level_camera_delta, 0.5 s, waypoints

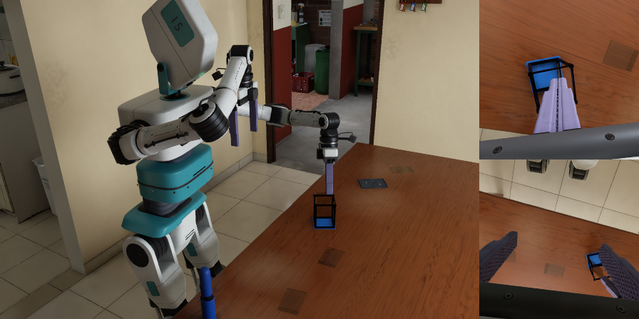R -10 525 1359, 0 100 0, 45 0 89, 128. L 290 798 1451, -1 97 -24, -9 -24 -97, 0. Base. Camera 1700, -2 41 91, 100 5 0

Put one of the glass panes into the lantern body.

R500500500 L500512502500500500499
